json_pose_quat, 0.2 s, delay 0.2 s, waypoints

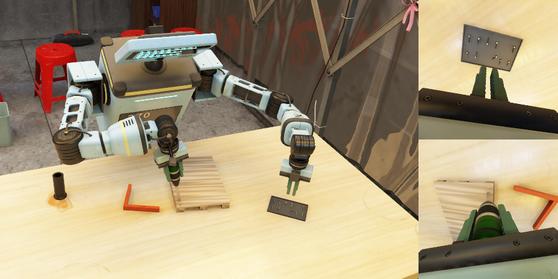R 455 -27 155, 0 20 -98, 1 -98 -20, 38. L 617 378 100, 0 0 -100, 67 74 0, 10. Base. Camera 1657 -544 1150, -74 40 -54, 42 90 9
{"right": {"position": [0.455, -0.027, 0.155], "rotation": [0.099, -0.995, -0.003, -0.001], "gripper": 0.038}, "left": {"position": [0.617, 0.378, 0.100], "rotation": [0.001, 0.357, 0.934, 0.000], "gripper": 0.010}, "base": [0.000, 0.000, 0.000]}

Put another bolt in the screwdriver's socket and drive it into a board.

{"right": {"position": [0.455, -0.050, 0.153], "rotation": [0.186, -0.982, -0.003, -0.001], "gripper": 0.000}, "left": {"position": [0.616, 0.378, 0.100]}, "base": [-0.001, 0.000, 0.000]}
